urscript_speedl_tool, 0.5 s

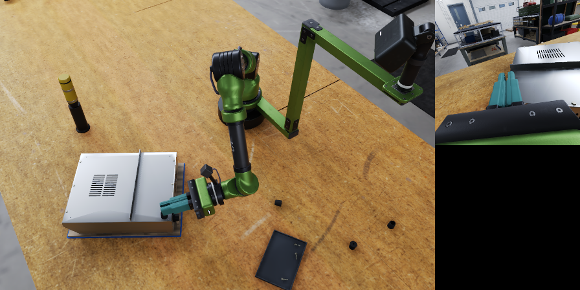R -142 892 558, -96 15 -24, -24 -1 97, 5. Camera 997, 0 75 66, 100 1 0

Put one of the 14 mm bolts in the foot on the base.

speedl(in_tool([-0.003, -0.001, 0.001, 0.00, 0.00, 0.00]), a=5)
rq_move(255)
